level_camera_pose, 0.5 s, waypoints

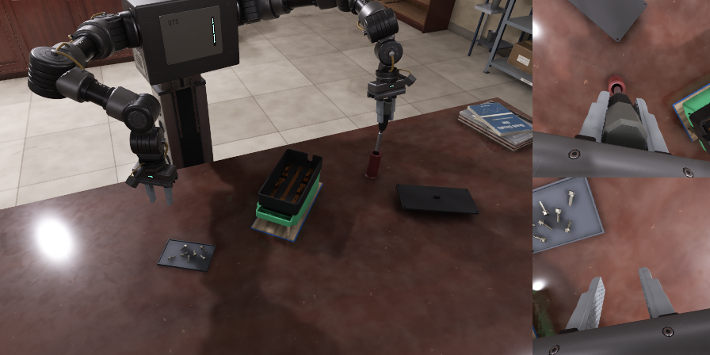R -308 795 854, 0 100 1, -98 0 22, 42. L 383 675 1111, 9 97 -22, -92 0 -39, 29. Base. Camera 922, 0 64 77, 100 0 0
R423699463500600501402500522042 L596669528509597478408500461029 B500500500

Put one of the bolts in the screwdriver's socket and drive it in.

R435720436500600500432500573042 L596669528509597478408500461000
